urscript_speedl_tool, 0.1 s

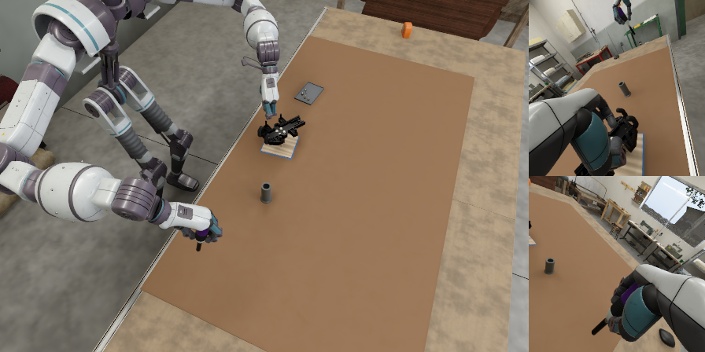R -186 942 488, 1 100 0, 100 -1 1, 25, tips 22 37 152, 33 82 154, 9 83 153. L 9 1106 1142, -3 100 -7, -21 6 98, 9, tips 24 -37 133, 26 -80 135, 9 -54 93. Base. Camera 2033, 0 80 59, 100 0 0

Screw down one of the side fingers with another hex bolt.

speedl(in_tool([0.000, 0.000, 0.000, 0.00, 0.00, 0.00]), a=5) # right
rq_move(234) # right
set_thumb([0.000, 0.000, 0.000]) # right
set_index([0.000, 0.000, 0.000]) # right
set_middle([0.000, 0.000, 0.000]) # right
speedl(in_tool([-0.001, -0.002, -0.003, 0.00, 0.00, 0.00]), a=5) # left
rq_move(235) # left
set_thumb([0.000, 0.000, 0.000]) # left
set_index([0.000, 0.000, 0.000]) # left
set_middle([0.000, 0.000, 0.000]) # left
set_base([0.000, 0.077, 0.00])
